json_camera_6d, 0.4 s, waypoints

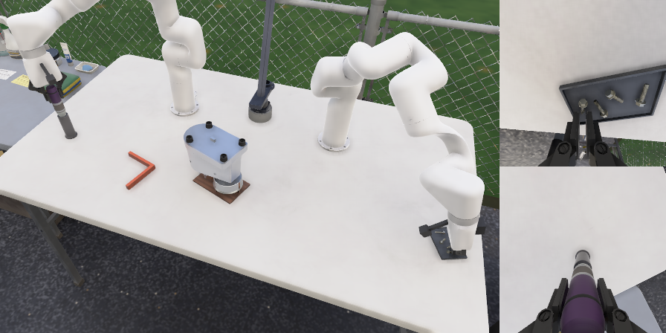R -728 -269 1415, 11 79 60, -76 46 -46, 37. L 618 238 1132, 27 71 65, 17 -70 70, 8. Camera 1010, 0 -71 -71
{"right": {"position": [-0.728, -0.269, 1.415], "rotation": [0.636, 0.407, -0.656, -0.763, 0.457, -0.457], "gripper": 0.037}, "left": {"position": [0.618, 0.238, 1.132], "rotation": [-0.948, 0.075, 0.310, 0.172, -0.698, 0.695], "gripper": 0.008}}

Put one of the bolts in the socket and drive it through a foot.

{"right": {"position": [-0.728, -0.269, 1.415], "rotation": [0.636, 0.407, -0.656, -0.764, 0.456, -0.457], "gripper": 0.000}, "left": {"position": [0.619, 0.244, 1.138], "rotation": [-0.948, 0.075, 0.310, 0.172, -0.698, 0.695], "gripper": 0.009}}
